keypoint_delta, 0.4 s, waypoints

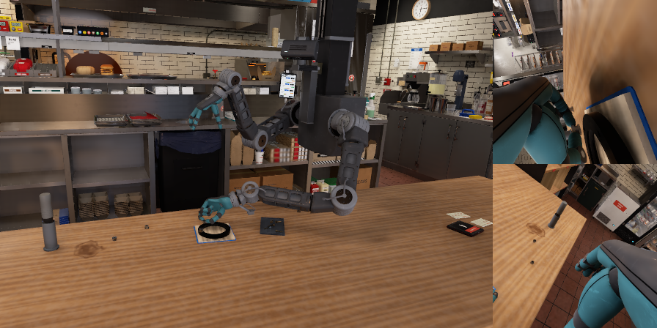R -155 250 1467, 0 100 0, -92 0 -38, 96, tips 15 -12 123, 21 106 124, 4 106 125, -13 107 122. L -149 592 1277, -55 48 -68, 78 0 -63, 3, tips 18 -34 106, 18 -60 107, 7 -45 63, -10 -43 56. Base. Camera 623, 1 27 96, 100 -3 0

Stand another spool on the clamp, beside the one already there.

R500500500 L501506499496500503503500498t500495498i501505497m500500500r500500500
